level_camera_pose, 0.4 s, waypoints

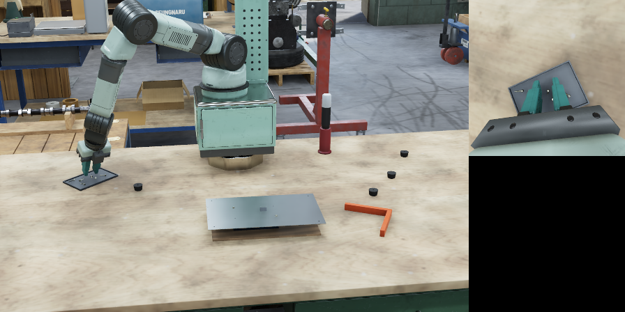R -481 809 1890, -29 88 38, 83 3 55, 24. Camera 838, -1 38 93, 100 2 0
R380702723471588538583503555024

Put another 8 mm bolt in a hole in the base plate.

R380703723486597521590503544024
